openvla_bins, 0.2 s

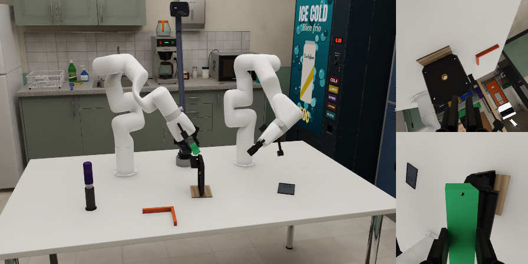R -27 54 1747, 52 80 31, -84 54 2, 32. L 250 82 1751, -75 66 -8, -2 -14 -99, 8. Camera 785, 0 -96 -28

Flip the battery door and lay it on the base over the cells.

127 133 133 126 128 152 64 145 138 137 160 102 111 26
